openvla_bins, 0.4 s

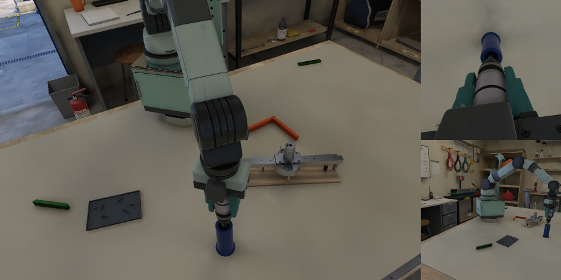R 27 135 579, 7 73 68, -95 -17 28, 36. Camera 670, -7 -73 -68

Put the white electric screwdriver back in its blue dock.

128 136 136 128 128 128 0
